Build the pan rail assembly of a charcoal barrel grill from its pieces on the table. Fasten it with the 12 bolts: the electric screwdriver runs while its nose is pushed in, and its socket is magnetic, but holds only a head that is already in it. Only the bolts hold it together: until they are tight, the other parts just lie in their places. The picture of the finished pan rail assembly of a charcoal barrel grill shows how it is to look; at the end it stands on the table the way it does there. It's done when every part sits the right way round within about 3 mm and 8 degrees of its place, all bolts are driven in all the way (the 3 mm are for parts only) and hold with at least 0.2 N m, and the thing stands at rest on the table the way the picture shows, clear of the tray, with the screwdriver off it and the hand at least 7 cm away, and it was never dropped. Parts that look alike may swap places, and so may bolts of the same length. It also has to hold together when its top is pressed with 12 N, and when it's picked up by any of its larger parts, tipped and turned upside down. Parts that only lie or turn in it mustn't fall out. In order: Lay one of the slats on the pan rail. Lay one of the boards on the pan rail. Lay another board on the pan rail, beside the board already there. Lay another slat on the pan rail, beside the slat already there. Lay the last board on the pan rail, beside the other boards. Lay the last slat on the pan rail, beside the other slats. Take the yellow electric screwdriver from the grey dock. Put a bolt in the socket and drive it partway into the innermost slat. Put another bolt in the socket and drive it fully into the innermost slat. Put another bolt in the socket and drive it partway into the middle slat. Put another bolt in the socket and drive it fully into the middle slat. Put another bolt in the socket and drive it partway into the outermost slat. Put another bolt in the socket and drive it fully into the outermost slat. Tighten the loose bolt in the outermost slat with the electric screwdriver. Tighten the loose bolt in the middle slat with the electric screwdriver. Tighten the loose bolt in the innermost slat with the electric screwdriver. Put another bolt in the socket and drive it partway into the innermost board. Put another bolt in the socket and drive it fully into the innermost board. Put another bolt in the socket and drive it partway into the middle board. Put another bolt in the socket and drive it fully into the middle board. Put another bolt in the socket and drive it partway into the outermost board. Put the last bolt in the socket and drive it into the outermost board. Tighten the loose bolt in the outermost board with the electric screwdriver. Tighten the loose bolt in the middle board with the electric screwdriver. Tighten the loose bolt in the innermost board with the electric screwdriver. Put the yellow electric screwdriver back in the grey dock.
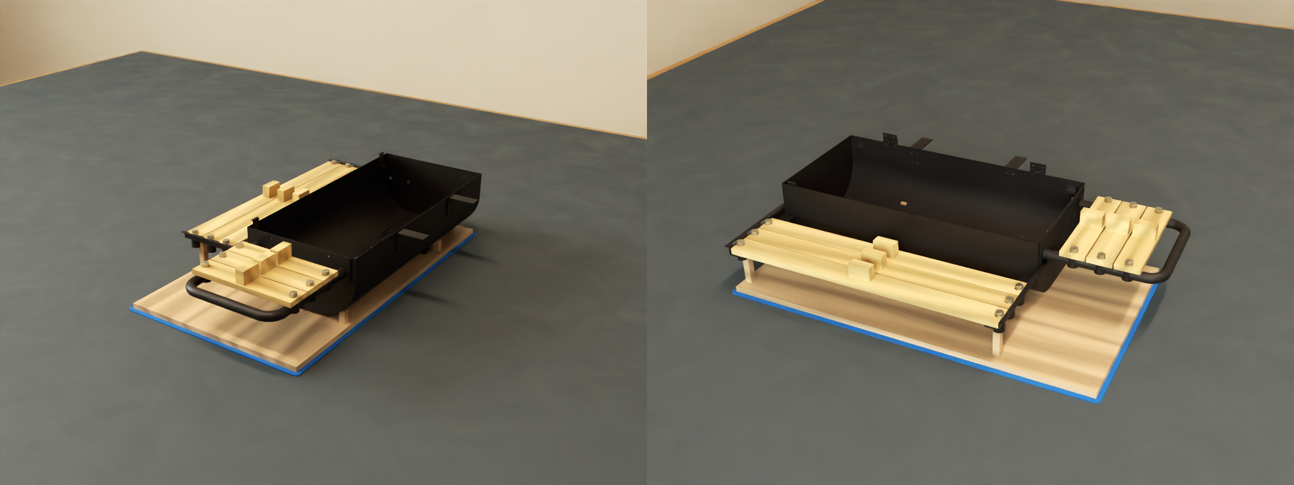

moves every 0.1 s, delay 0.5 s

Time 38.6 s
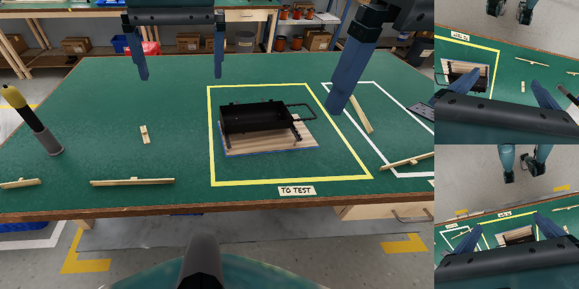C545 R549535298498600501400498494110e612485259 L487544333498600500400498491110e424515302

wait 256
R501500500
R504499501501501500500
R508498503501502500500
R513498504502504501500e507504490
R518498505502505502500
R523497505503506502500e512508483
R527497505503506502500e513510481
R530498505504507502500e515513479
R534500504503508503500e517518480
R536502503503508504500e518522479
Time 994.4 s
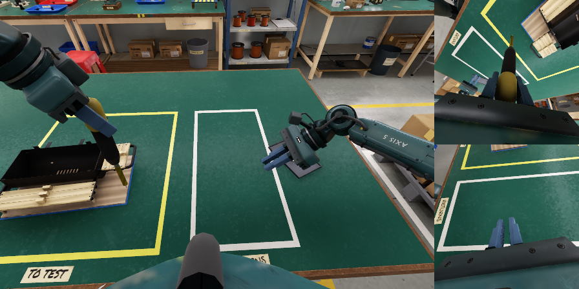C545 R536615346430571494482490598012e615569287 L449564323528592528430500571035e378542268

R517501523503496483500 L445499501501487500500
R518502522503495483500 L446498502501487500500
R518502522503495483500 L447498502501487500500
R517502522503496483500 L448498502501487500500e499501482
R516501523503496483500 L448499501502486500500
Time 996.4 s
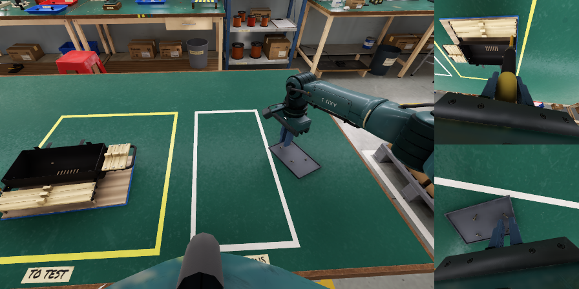C545 R558627378504600502456500590012e587559310 L365574323503590544400500508035e369538227

hold
hold
hold
hold
hold
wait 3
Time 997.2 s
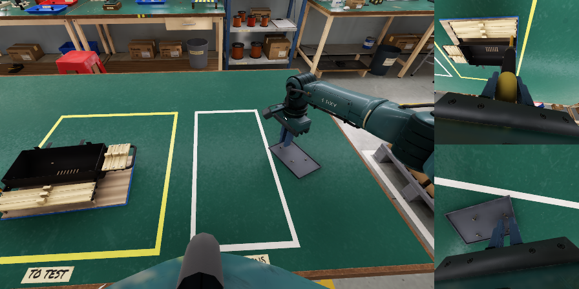C545 R558627378503600502456500590012e587559310 L366575323503590544400500508035e369538227

hold
hold
hold
hold
hold
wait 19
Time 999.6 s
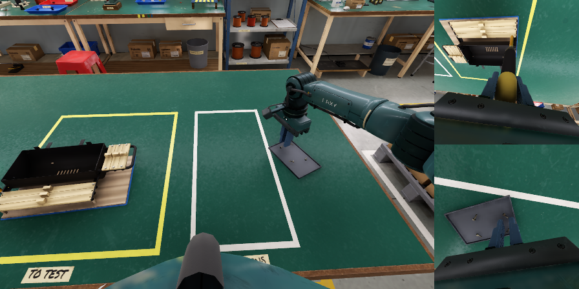C545 R558627378503600502456500590012e587559310 L366575323503590544400500508035e369538227

hold
hold
hold
hold
hold
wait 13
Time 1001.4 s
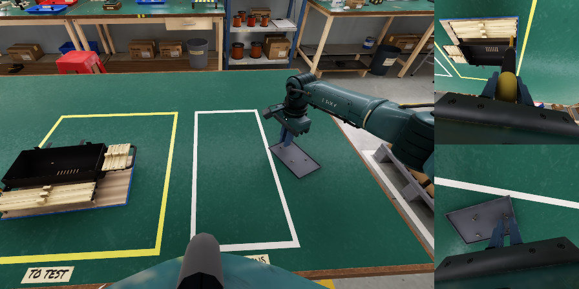C545 R558627378503600502456500590012e587559310 L366575323503590544400500508035e369538227

hold
hold
hold
hold
hold
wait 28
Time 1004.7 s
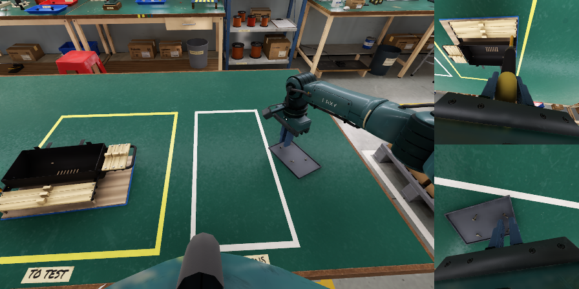C545 R558627378503600502456500590012e587559310 L366575323503590544400500508035e369538227

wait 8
L499499499
L496500499
L494501499
L495502499
L496502499
L497502499
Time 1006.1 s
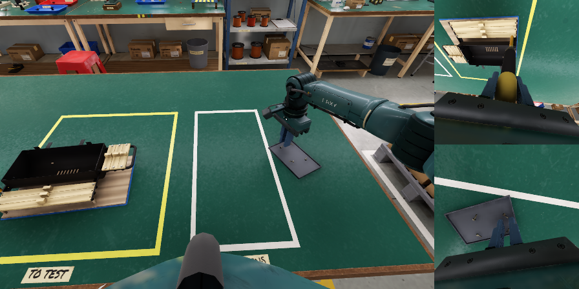C545 R558627378503600502456500590012e587559310 L366575323503590544400500508035e369538227

L499502499
L500502499
L501502499
hold
L500502499
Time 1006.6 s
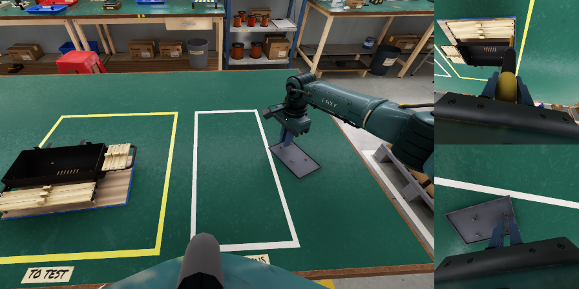C545 R558627378503600502456500590012e587559310 L363576323503590544400500508035e369538226

L500499500
hold
hold
hold
hold
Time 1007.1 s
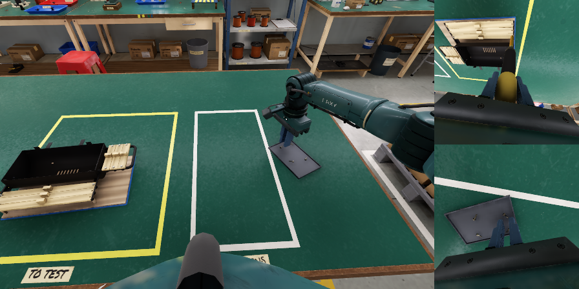C545 R558627378503600502456500590012e587559311 L363577323503590544400499508035e369538226

hold
hold
hold
hold
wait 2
L500497500
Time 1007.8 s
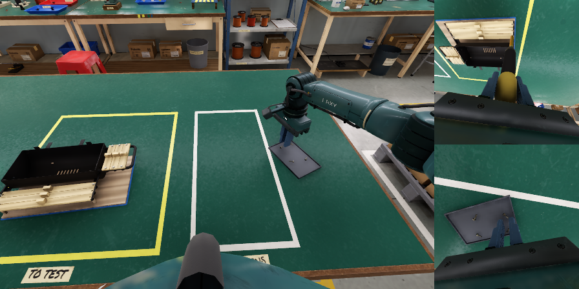C545 R558627378503600502456500590012e587559311 L363577323503590544400500508035e369538226

hold
L500499500
L501501500
L501501500
L500500500
L500501500
hold
L500499500
hold
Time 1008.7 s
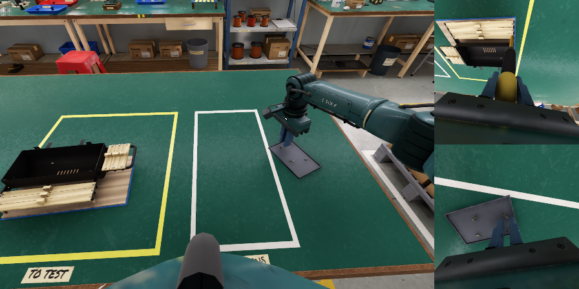C545 R558627378503600502456500590012e587559311 L363577323503590544400500508035e369538226

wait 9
L500498500
L500497501
L500498501
L500500501
L500501500
L500502500
hold
hold
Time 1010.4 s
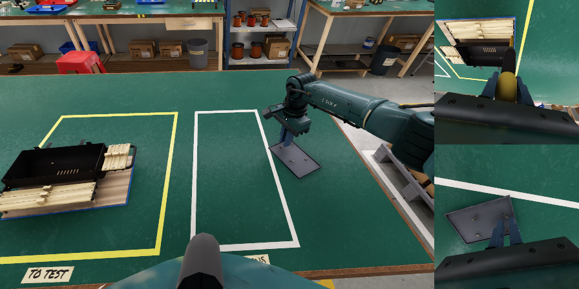C545 R558627378503600502456500590012e587559311 L363576323503590544400500508035e369538226

hold
hold
L501500500
hold
L501501500
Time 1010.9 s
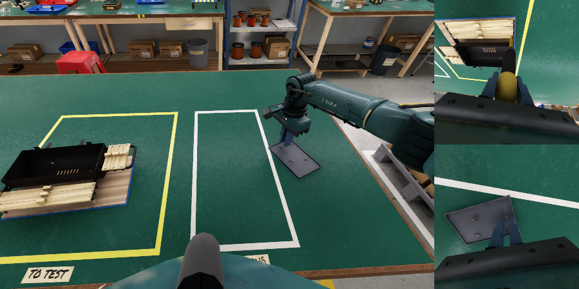C545 R558627378503600502456500590012e587559310 L363577324503590544400500508035e369538227

L501501500
L500502500
L500501499
L500502499
hold
L500499500500500500500
hold
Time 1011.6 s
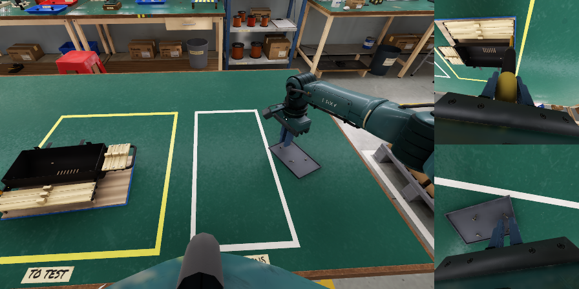C545 R558627378503600502456500590012e587559310 L363578324503590544400499508035e369538227

hold
hold
hold
hold
hold
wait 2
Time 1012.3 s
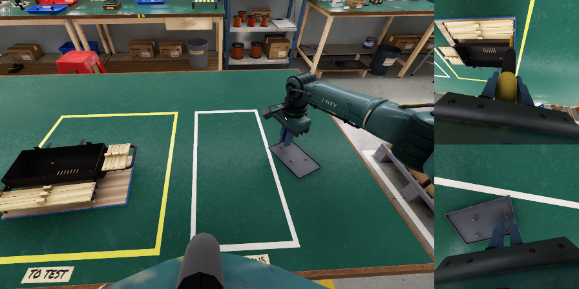C545 R558627378503600502456500590012e587559311 L363578324503590544400500508035e369538226

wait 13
L500500500
L499500501
L499500502
L499500502
L499500500
L499500498
L500502498
L501502497
L501501497
hold
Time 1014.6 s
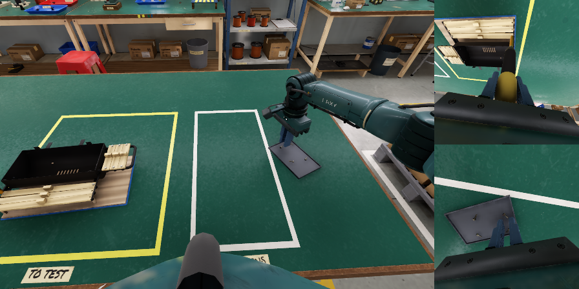C545 R558627378503600502456500590012e587559311 L363578324503590544400500508035e369538227

hold
L500499499
hold
hold
hold
